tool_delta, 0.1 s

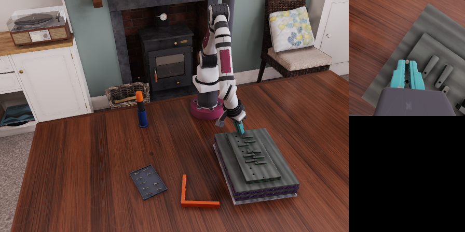R 231 741 898, 30 92 25, 61 2 -80, 6. Camera 1604, -3 59 81, 100 5 0

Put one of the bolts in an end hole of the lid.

R499500502500500500494
